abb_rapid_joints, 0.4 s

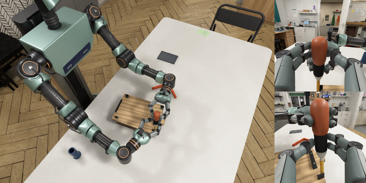R joints 43 7 48 92 -84 -1, 670 -75 204, 19 98 -6, 98 -19 3, 22, tips 0 -18 144, 12 21 147, -12 21 146. L joints 44 -7 50 86 -76 3, 670 -64 253, 16 -99 3, -99 -16 -1, 27, tips 0 20 145, 12 -24 146, -12 -23 146. Torso joints 671. Base. Camera 831 -444 1088, -32 46 -83, 86 51 -5
T_ROB_R: MoveAbsJ [42.6,6.9,47.9,91.9,-83.6,-0.9], vmax, fine, tool0;
T_ROB_R: g_MoveTo 22.5;
T_ROB_R: Set_thumb [0.0,-18.5,144.2];
T_ROB_R: Set_index [11.5,21.1,146.5];
T_ROB_R: Set_middle [-11.5,21.0,145.7];
T_ROB_L: MoveAbsJ [44.5,-7.4,49.7,85.5,-76.2,3.3], vmax, fine, tool0;
T_ROB_L: g_MoveTo 26.5;
T_ROB_L: Set_thumb [0.0,20.1,144.9];
T_ROB_L: Set_index [11.5,-23.6,146.0];
T_ROB_L: Set_middle [-11.5,-23.5,145.7];
Set_torso [671.0];
Set_base [0.0,0.0,0.0];

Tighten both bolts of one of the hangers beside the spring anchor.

T_ROB_R: MoveAbsJ [42.6,6.9,48.1,92.0,-83.6,-0.8], vmax, fine, tool0;
T_ROB_R: g_MoveTo 7.7;
T_ROB_R: Set_thumb [0.0,11.5,128.3];
T_ROB_R: Set_index [11.5,-5.9,135.2];
T_ROB_R: Set_middle [-11.5,-5.2,133.9];
T_ROB_L: MoveAbsJ [44.3,-7.4,49.9,85.5,-76.2,3.3], vmax, fine, tool0;
T_ROB_L: g_MoveTo 11.5;
T_ROB_L: Set_thumb [0.0,-11.0,128.9];
T_ROB_L: Set_index [11.5,2.8,135.6];
T_ROB_L: Set_middle [-11.5,4.0,134.1];
Set_base [0.0,0.1,0.0];
